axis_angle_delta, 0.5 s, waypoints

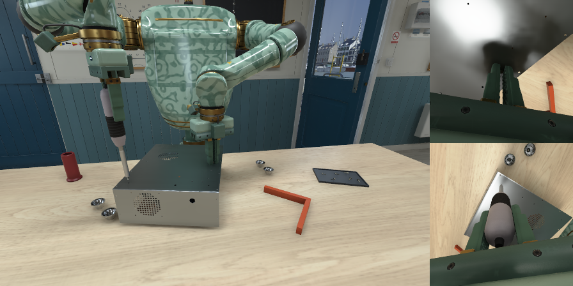R 538 -180 278, -3 -1 -100, -85 -52 3, 31. L 461 32 118, 0 0 -100, -32 95 0, 6. Base. Camera 981 -32 364, -93 13 -35, 14 99 -1

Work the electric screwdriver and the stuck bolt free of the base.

right position: 0.1 0.0 0.1; gripper: 0.0
left position: -0.1 0.0 -0.5; rotation: -0.75 0.64 -0.19 0.2; gripper: 0.3
base: 0.0 0.0 0.0
